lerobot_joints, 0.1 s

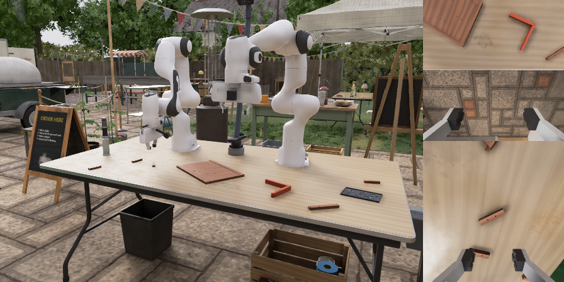R joints 6 0 0 160 0 19 -93, 437 -316 109, 1 0 -100, 99 17 1, 50. L joints 5 5 5 109 -1 66 11, 633 252 355, 0 0 -100, 0 100 0, 80. Camera 1811 738 511, -87 -44 -21, -45 89 0
{"right_j1.pos": 6.5, "right_j2.pos": 0.3, "right_j3.pos": 0.2, "right_j4.pos": 160.1, "right_j5.pos": -0.2, "right_j6.pos": 19.4, "right_j7.pos": -92.7, "right_grip.pos": 63, "left_j1.pos": 5.4, "left_j2.pos": 5.1, "left_j3.pos": 5.5, "left_j4.pos": 108.7, "left_j5.pos": -0.5, "left_j6.pos": 66.2, "left_j7.pos": 11.1, "left_grip.pos": 100}

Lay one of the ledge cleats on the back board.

{"right_j1.pos": 6.2, "right_j2.pos": 0.5, "right_j3.pos": 0.0, "right_j4.pos": 161.2, "right_j5.pos": -0.1, "right_j6.pos": 18.1, "right_j7.pos": -96.3, "right_grip.pos": 63, "left_j1.pos": 5.4, "left_j2.pos": 5.1, "left_j3.pos": 5.5, "left_j4.pos": 108.7, "left_j5.pos": -0.5, "left_j6.pos": 66.2, "left_j7.pos": 11.1, "left_grip.pos": 100}
